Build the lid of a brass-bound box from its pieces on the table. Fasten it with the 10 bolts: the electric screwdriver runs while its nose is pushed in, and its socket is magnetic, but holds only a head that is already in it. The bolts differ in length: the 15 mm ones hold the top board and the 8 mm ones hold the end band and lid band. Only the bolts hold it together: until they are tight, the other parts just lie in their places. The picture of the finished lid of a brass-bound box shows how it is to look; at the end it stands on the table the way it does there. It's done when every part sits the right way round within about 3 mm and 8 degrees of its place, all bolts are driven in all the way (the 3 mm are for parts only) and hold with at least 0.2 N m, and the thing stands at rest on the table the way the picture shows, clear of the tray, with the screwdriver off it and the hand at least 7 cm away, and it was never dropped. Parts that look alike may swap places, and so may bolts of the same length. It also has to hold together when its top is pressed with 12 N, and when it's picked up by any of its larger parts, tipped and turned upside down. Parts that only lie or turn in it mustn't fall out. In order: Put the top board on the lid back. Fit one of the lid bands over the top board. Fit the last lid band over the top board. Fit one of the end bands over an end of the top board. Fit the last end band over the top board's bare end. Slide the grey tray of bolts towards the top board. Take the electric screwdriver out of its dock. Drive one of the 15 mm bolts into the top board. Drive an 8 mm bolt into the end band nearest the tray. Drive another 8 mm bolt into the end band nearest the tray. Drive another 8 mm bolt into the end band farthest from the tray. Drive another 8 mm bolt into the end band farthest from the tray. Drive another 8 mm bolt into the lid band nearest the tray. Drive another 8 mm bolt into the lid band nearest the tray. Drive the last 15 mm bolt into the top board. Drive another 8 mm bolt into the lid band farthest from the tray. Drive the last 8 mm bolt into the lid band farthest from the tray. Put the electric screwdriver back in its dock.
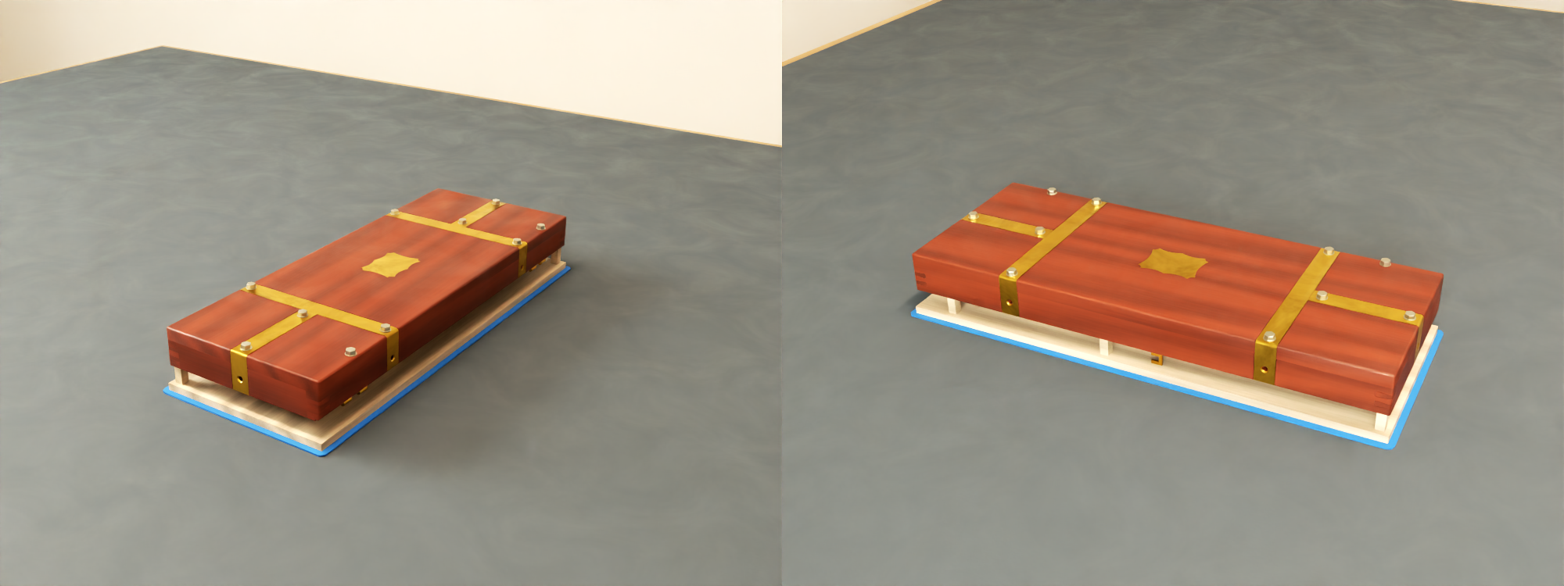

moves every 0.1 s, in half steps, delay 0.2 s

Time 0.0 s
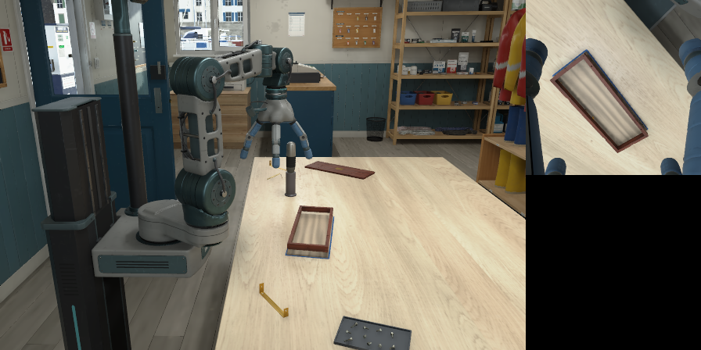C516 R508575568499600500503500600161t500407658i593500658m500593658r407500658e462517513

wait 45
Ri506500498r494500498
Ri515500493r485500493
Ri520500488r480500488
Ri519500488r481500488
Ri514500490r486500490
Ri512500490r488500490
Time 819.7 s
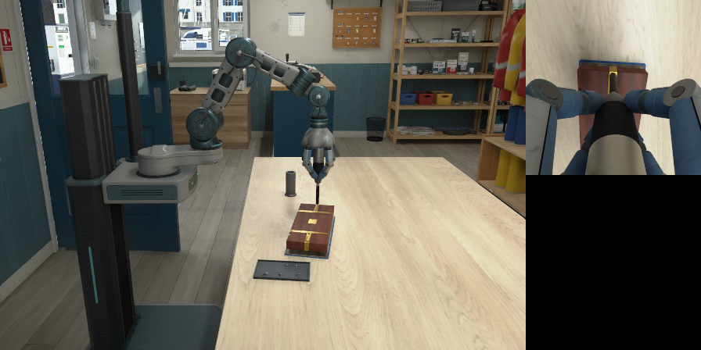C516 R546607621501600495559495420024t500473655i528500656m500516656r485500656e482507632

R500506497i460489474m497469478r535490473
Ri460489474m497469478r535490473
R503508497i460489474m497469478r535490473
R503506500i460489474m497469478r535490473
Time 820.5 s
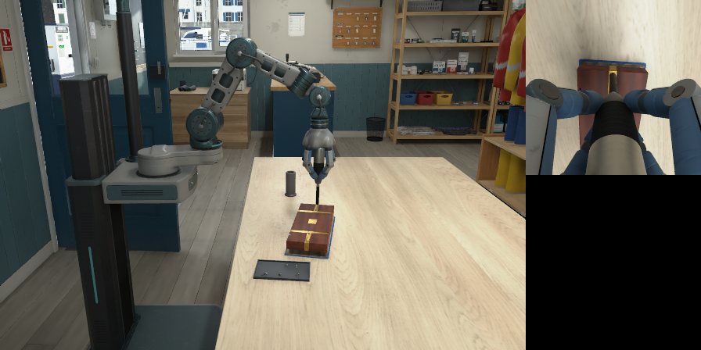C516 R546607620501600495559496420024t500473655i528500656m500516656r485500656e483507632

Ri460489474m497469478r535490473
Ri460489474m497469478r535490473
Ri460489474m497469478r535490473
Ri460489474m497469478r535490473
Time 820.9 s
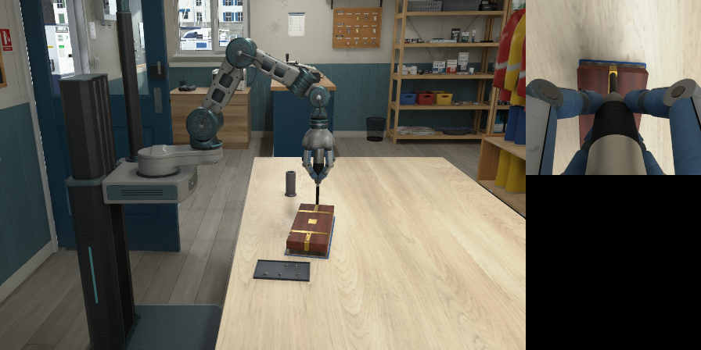C516 R546607620501600495559495420024t500473655i528500656m500516656r485500656e483507632

Ri460489474m497469478r535490473
Ri460489474m497469478r535490473
Ri460489474m497469478r535490473
R500508500i460489474m497469478r535490473
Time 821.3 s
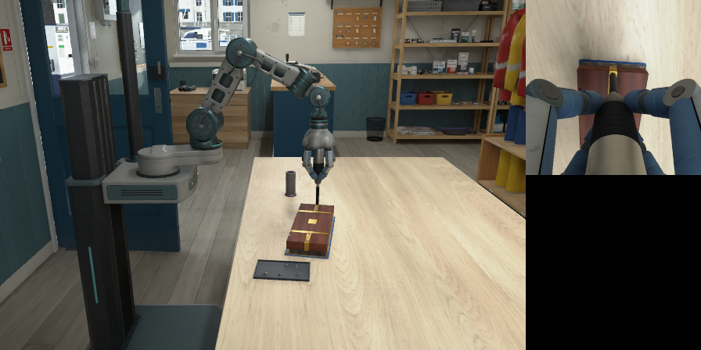C516 R546607620501600495559495420024t500473655i528500656m500516656r485500656e483507632

Ri460489474m497469478r535490473
Ri460489474m497469478r535490473
Ri460489474m497469478r535490473
Ri460489474m497469478r535490473
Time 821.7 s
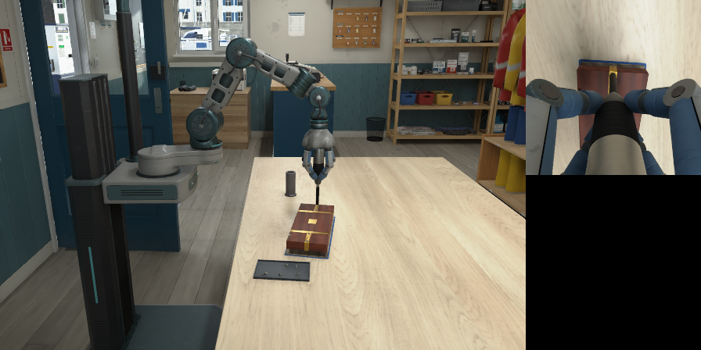C516 R546607620501600495559495420024t500473655i528500656m500516656r485500656e483507632

Ri460489474m497469478r535490473
Ri460489474m497469478r535490473
Ri460489474m497469478r535490473
R500508500i460489474m497469478r535490473
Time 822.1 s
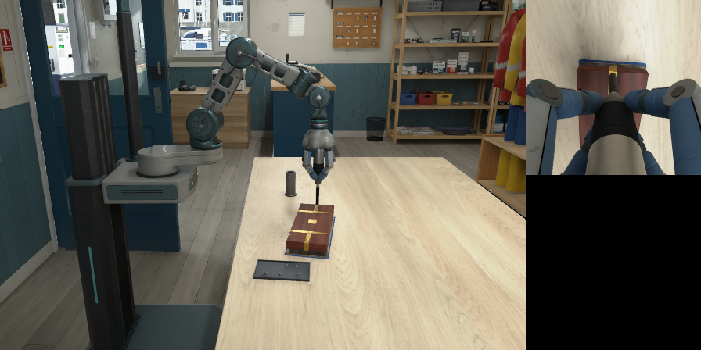C516 R546608620501600495559495420024t500473655i528500656m500516656r485500656e483507632

Ri460489474m497469478r535490473
Ri460489474m497469478r535490473
Ri460489474m497469478r535490473
Ri460489474m497469478r535490473
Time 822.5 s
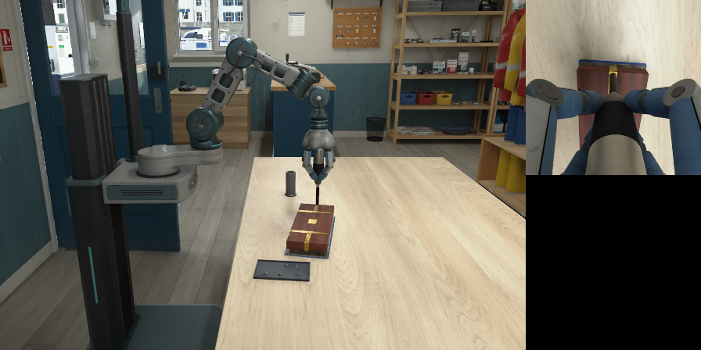C516 R546608620501600495559495420024t500473655i528500656m500516656r485500656e483507632

Ri460489474m497469478r535490473
Ri460489474m497469478r535490473
R500506500i460489474m497469478r535490473
Ri460489474m497469478r535490473
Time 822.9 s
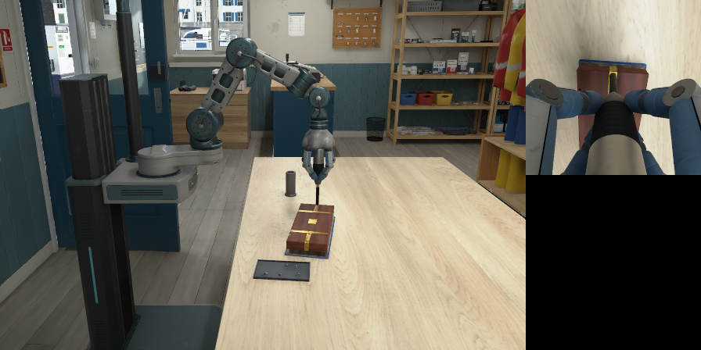C516 R546608620501600495560495420024t500473655i528500656m500516656r485500656e483507632

Ri460489474m497469478r535490473
Ri460489474m497469478r535490473
Ri460489474m497469478r535490473
Ri460489474m497469478r535490473
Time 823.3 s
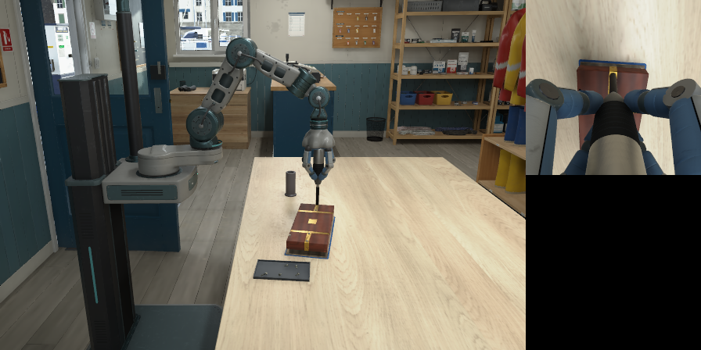C516 R546608620501600495559495420024t500473655i528500656m500516656r485500656e483507632

R500508500i460489474m497469478r535490473
Ri460489474m497469478r535490473
Ri460489474m497469478r535490473
Ri460489474m497469478r535490473
Ri460489474m497469478r535490473
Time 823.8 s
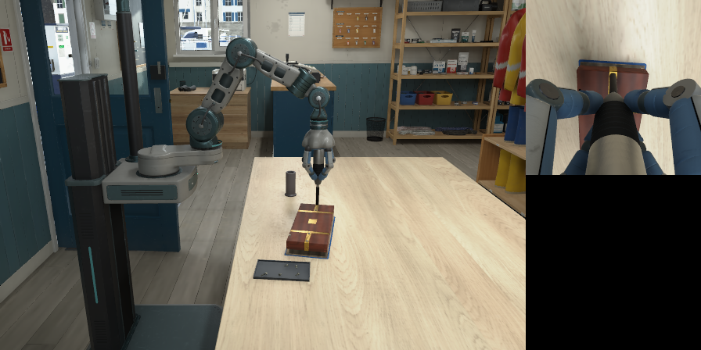C516 R546608620501600495559495420024t500473655i528500656m500516656r485500656e483507632

Ri460489474m497469478r535490473
Ri460489474m497469478r535490473
Ri460489474m497469478r535490473
Ri460489474m497469478r535490473
Ri460489474m497469478r535490473
Ri460489474m497469478r535490473
Ri460489474m497469478r535490473
Ri460489474m497469478r535490473
Ri460489474m497469478r535490473
R500506500i460489474m497469478r535490473
R500500500i460489474m497469478r535490473
R500494500i460489474m497469478r535490473
Ri460489474m497469478r535490473
Ri460489474m497469478r535490473
R500506500i460489474m497469478r535490473
R500510500i460489474m497469478r535490473
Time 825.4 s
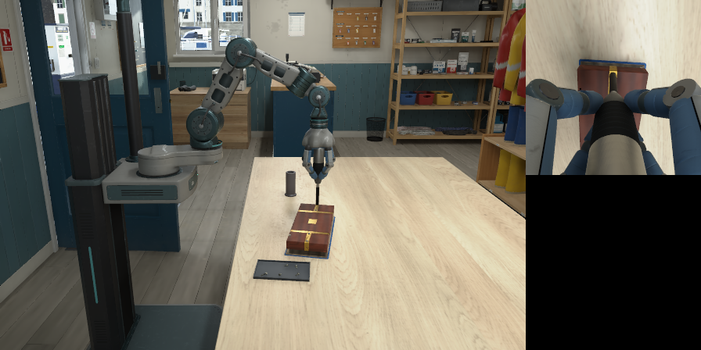C516 R546607620501600495559495420024t500473655i528500656m500516656r485500656e482507632

R500510500i460489474m497469478r535490473
R500508500i460489474m497469478r535490473
R500508500i460489474m497469478r535490473
R500506500500502500500i460489474m497469478r535490473
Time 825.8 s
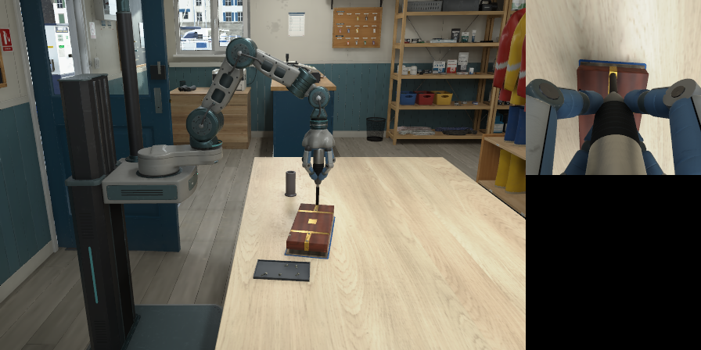C516 R546608620501600495560495420024t500474655i528500656m500516656r485500656e483507632

R500500500i460489474m497469478r535490473
R500494500i460489474m497469478r535490473
R500492500i460489474m497469478r535490473
R500492500i460489474m497469478r535490473
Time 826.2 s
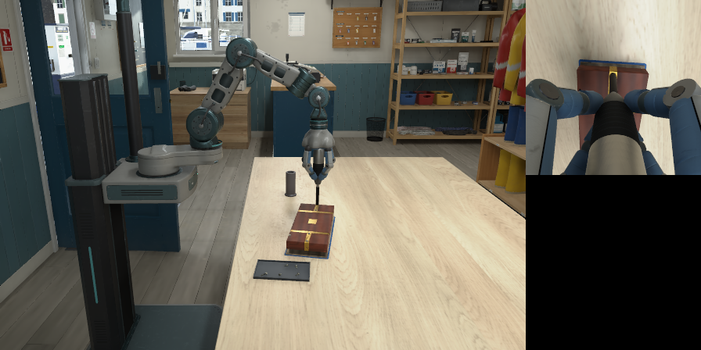C516 R546607621501600495559495420024t500473655i528500656m500516656r485500656e482507632

R500488500i460489474m497469478r535490473
R501486499i460489474m497469478r536490473
Ri460489474m497469478r535490473
Ri460489474m497469478r535490473
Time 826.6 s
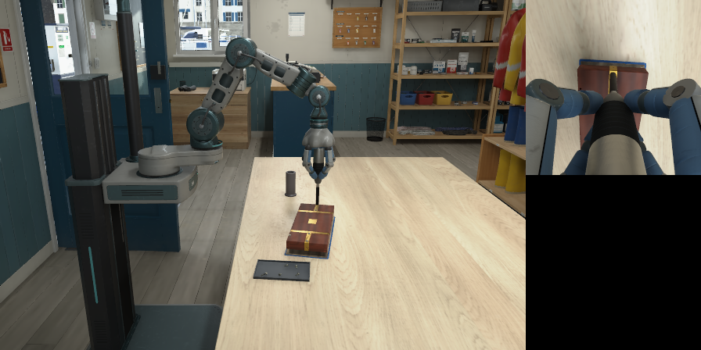C516 R546606620501600494559495420024t500473655i528500656m500516656r485500656e482507632

Ri460489474m497469478r535490473
Ri460489474m497469478r535490473
Ri460489474m497469478r535490473
Ri460489474m497469478r535490473
Ri460489474m497469478r535490473
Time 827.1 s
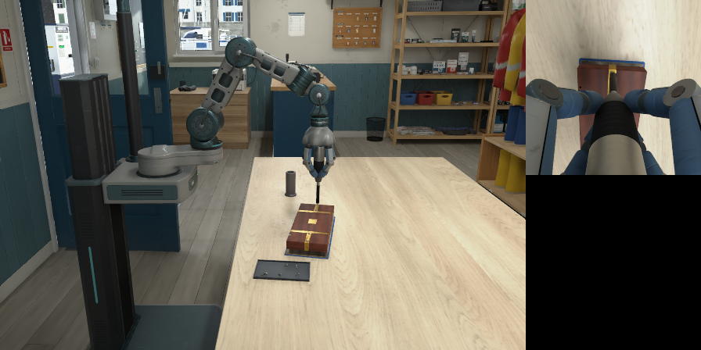C516 R546606620501600495559495420024t500473655i528500656m500516656r485500656e482507632

Ri460489474m497469478r535490473
Ri460489474m497469478r535490473
Ri460489474m497469478r535490473
Ri460489474m497469478r535490473
Ri460489474m497469478r535490473
Ri460489474m497469478r535490473
Ri460489474m497469478r535490473
Ri460489474m497469478r535490473
Ri460489474m497469478r535490473
Ri460489474m497469478r535490473
Ri460489474m497469478r535490473
Ri460489474m497469478r535490473
Ri460489474m497469478r535490473
Ri460489474m497469478r535490473
Ri460489474m497469478r535490473
R499492501i460489474m497469478r535490473
R499478501i460489474m497469478r535490473
R495470491i460489474m497469478r535490473
R486474470500504500500i460489474m497469478r535490473
R475486444500506500500i460489474m497469478r535490473e481490468
R466496422500508500500i460489474m497469478r535490473
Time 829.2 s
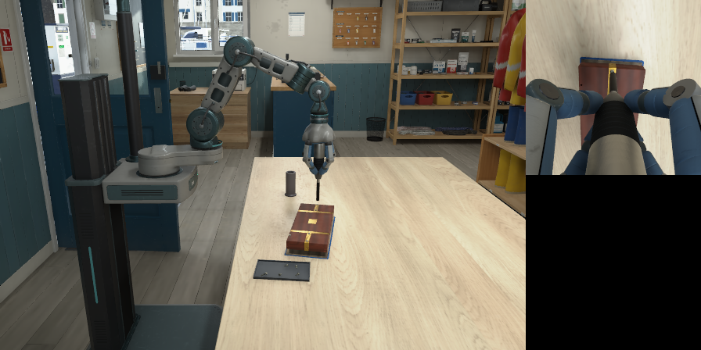C516 R545602619501600494559495419024t500473655i528500656m500516656r485500656e479505631

R462502409500508500500i460489474m497469478r535490473
R462502407501510501500i460489474m497469478r535490473
R465500407501510501500i460489474m497469478r535490473
R464500405500510500500i460489473m497469478r535490473
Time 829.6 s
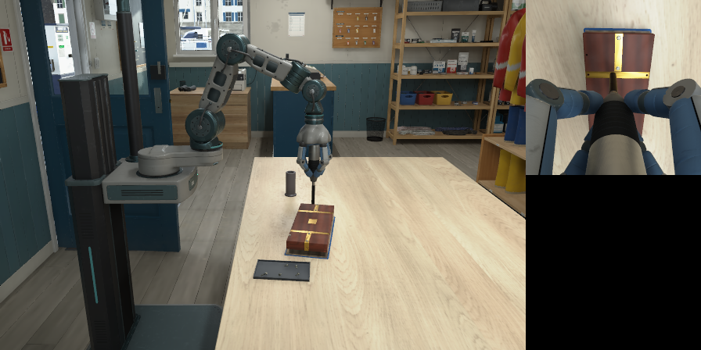C516 R538601603501600494554495416024t500473655i528500656m500516656r485500656e475504622

R464500408499508501500i460489474m497469478r535490473
R462502409499508501500i460489474m497469478r535490473
R462502409500510500500i460489474m497469478r535490473
R461500408500510500500i460489474m497469478r535490473
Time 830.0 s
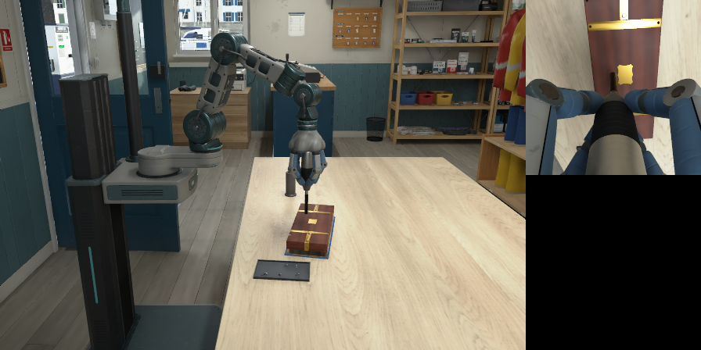C516 R531602583500600495549495413024t500473655i528500656m500516656r485500656e473503613

R461498408500510500500i460489474m497469478r535490473
R462500409500510500500i460489474m497469478r535490473
R464502408499510499500i460489474m497469478r535490473
R465504410499508499500i460489474m497469478r535490473
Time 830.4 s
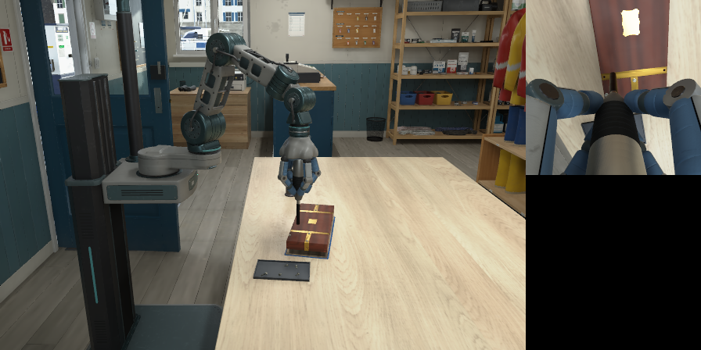C516 R523603563500600495542496409024t500474655i528500656m500516656r485500656e471504603

R465502410499508501500i460489474m497469478r535490473
R464500408499510501500i460489474m497469478r535490473
R462500407500510500500i460489474m497469478r535490473
R461498405499510499500i460489474m497469478r535490473
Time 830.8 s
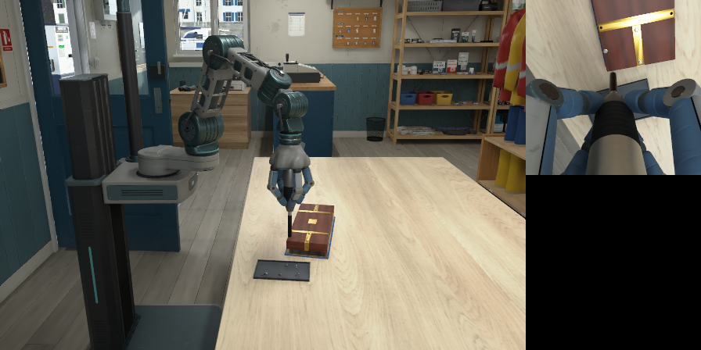C516 R515604544499600494536495407024t500474655i528500656m500516656r485500656e470506591

R464500411499508499500i460489474m497469478r535490473
R472510425500506500500i460489474m497469478r535490473
R479522445500506500500i460489474m497469478r535490473
R490530474i460490474m497469478r535490473
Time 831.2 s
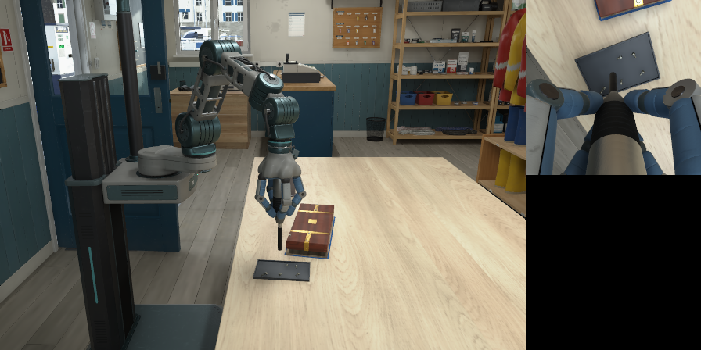C516 R508604524499600495530495405024t500474655i528500656m500516656r485500656e469510579

R496526496i460490474m497469478r535490473
R498512504t499528485i460490474m497469478r535490473
Ri460490474m497469478r535490473
Rt499527485i460490473m497469478r535490473
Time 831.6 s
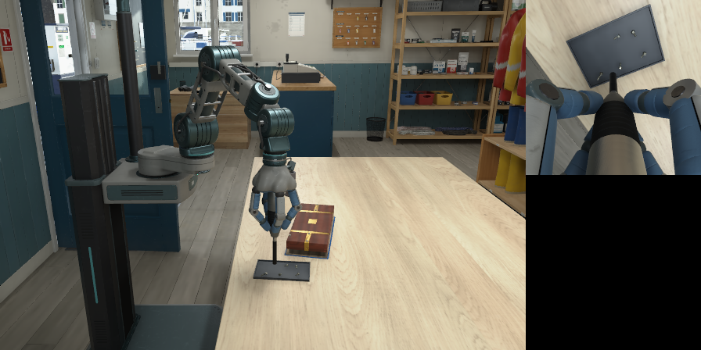C516 R506610519499600495528495404024t500474655i528500656m500516656r485500656e470512575

R500498500i460490473m497469478r535490473
Ri460490473m497469478r535490473
Ri460490473m497469478r535490473
Ri460490473m497469478r535490473
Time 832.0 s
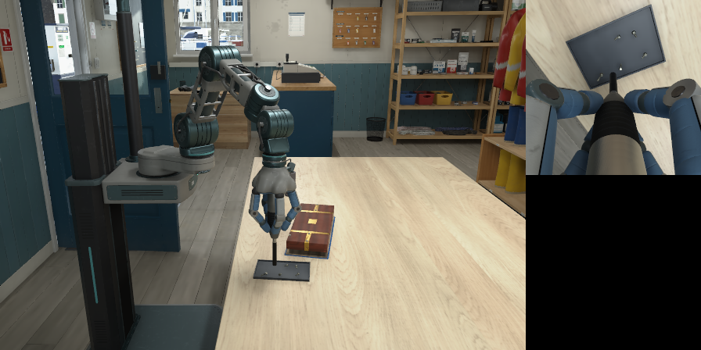C516 R506610519499600495528495404024t500474655i528500656m500516656r485500656e470512575

Ri460490473m497469478r535490473
Ri460490473m497469478r535490473
Ri460490473m497469478r535490473
Ri460490473m497469478r535490473
Ri460490473m497469478r535490473
Ri460490473m497469478r535490473
Ri460490473m497469478r535490473
Ri460490473m497469478r535490473
Ri460490473m497469478r535490473
Ri460490473m497469478r535490473
Ri460490473m497469478r535490473
Ri460490473m497469478r535490473
Ri460490473m497469478r535490473
Ri460490473m497469478r535490473
Ri460490473m497469478r535490473
Ri460490473m497469478r535490473
Ri460490473m497469478r535490473
Ri460490473m497469478r535490473
Ri460490473m497469478r535490473
Ri460490473m497469478r535490473
Ri460490473m497469478r535490473
Ri460490473m497469478r535490473
Ri460490473m497469478r535490473
Ri460490473m497469478r535490473
Ri460490473m497469478r535490473
Ri460490473m497469478r535490473
Ri460490473m497469478r535490473
R501498501500494500500i460490473m497469478r535490473
R504504499500480500500i460490473m497469478r535490473
R507510499500468500500i460490473m497469478r535490473
R510512496500464500500i460490473m497469478r535490473
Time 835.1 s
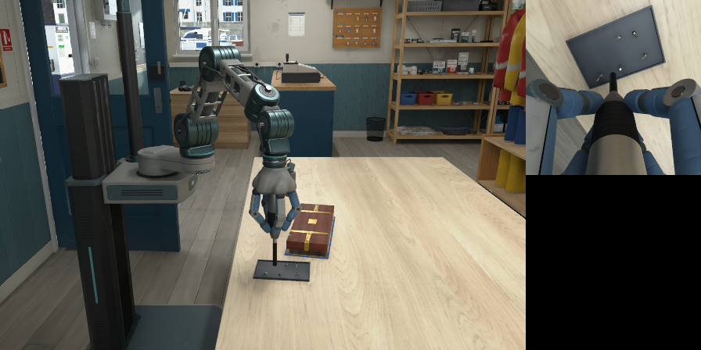C516 R506611519499600494534495406024t500474655i528500656m500516656r485500656e470512575

R510510496499464499500i460490473m497469478r535490473
R509510495500462497500i460490473m497469478r535490473
R507510496501464499500i460490473m497469478r535490473
R509508495500468500500i460490473m497469478r535490473
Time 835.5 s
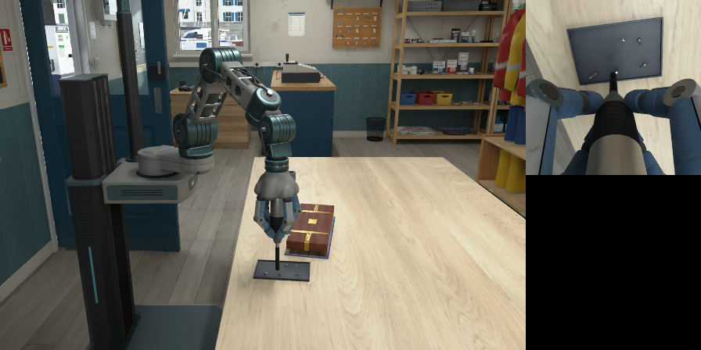C516 R508614518501600494558495419024t500474655i528500656m500516656r485500656e470514573

R507508499500476500500i460490473m497469478r535490473
R504510502500486500500i460490473m497469478r535490473
R501508501i460490473m497469478r535490473
R507504504i460490473m497469478r535490473
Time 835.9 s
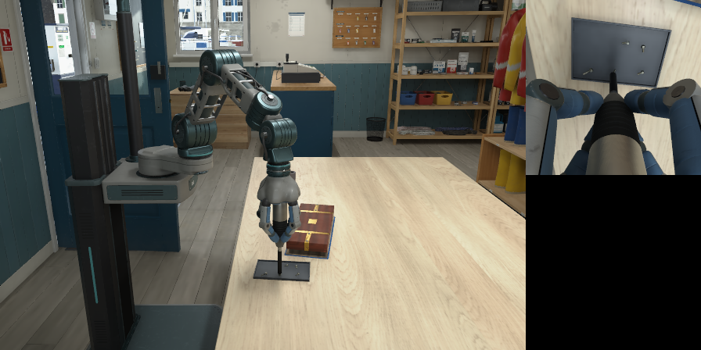C516 R510616518502600495572495431024t500474655i528500656m500516656r485500656e471515571

R514504509i460490473m497469478r535490473
R518504511i460490473m497469478r535490473
R519504512i460490473m497469478r535490473
R519504512i460490473m497469478r535490473
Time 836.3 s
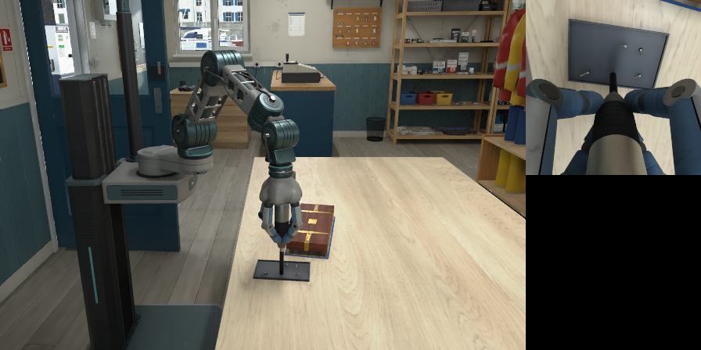C516 R512617519502600495572495431024t500474655i528500656m500516656r485500656e472515572

R522504512i460490473m497469478r535490473
R522504512i460490473m497469478r535490473
R521504511i460490473m497469478r535490473
R521504511i460490473m497469478r535490473
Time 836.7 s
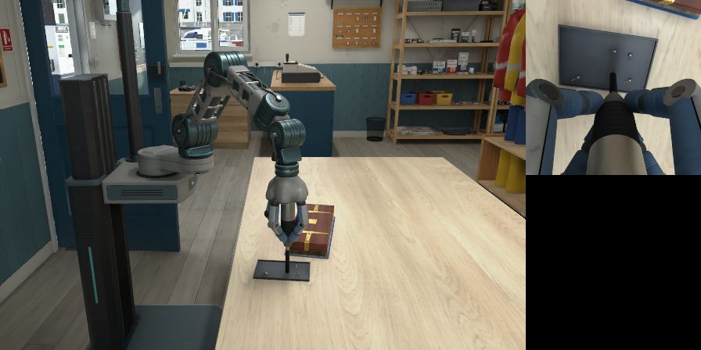C516 R516617521502600495572495431024t500474655i528500656m500516656r485500656e474516573

R521504508i460490473m497469478r535490473
R519504509i460490473m497469478r535490473
R519504509i460490473m497469478r535490473
R521502511i460490473m497469478r535490473
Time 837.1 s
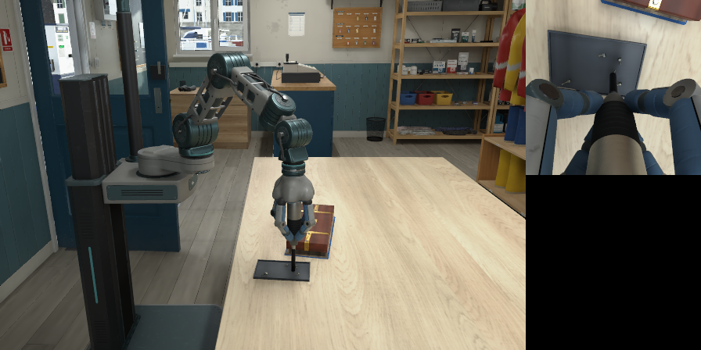C516 R520617523502600495572495431024t500474655i528500656m500516656r485500656e476517574

R519502512501504499500i460490473m497469478r535490473
R514504515501516499500i460490473m497469478r535490473
R508504514500528500500i460490473m497469478r536490473
R507504516500534500500i460490473m497469478r536490473
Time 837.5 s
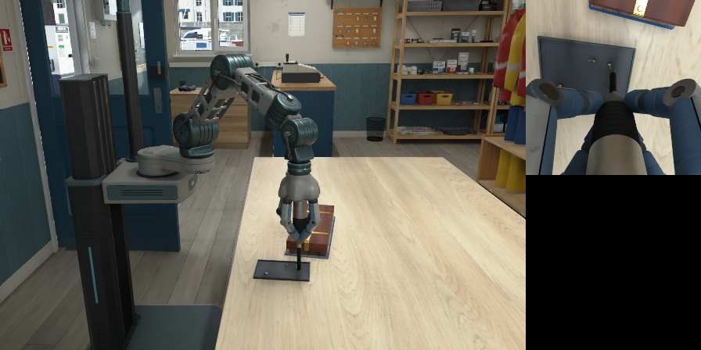C516 R523617525502600495568495427024t500474655i528500656m500516656r485500656e478518575

R506502519500538500500i460490473m497469478r535490473
R505502517500538500500i460490473m497469478r535490473
R505504517501538499500i460490473m497469478r535490473
R504504516501538499500i460490473m497469478r536490473
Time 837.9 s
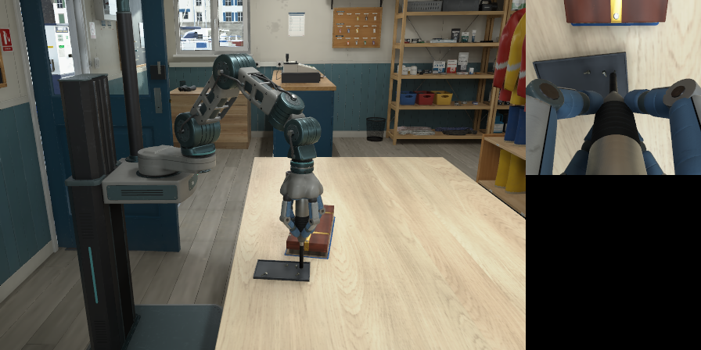C516 R524617528500600494547494412024t500474655i528500656m500516656r485500656e480518578

R504504516500538500500i460490473m497469478r536490473
R505504517501538501500i460490473m497469478r535490473
R506504519501534501500i460490473m497469478r535490473
R509502516501522499500i460490473m497469478r535490473
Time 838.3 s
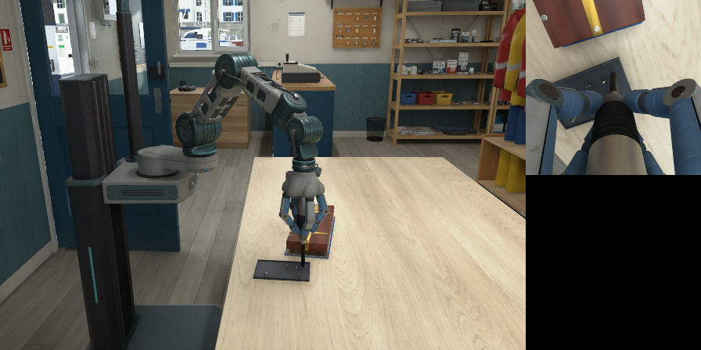C516 R525617531499600494522494403024t500474655i528500656m500516656r485500656e481518580

R508502514i460490473m497469478r536490473
R500502511i460490473m497469478r536490473
R495502510501502501500i460490473m497469478r535490473
R496500507i460490473m497469478r535490473
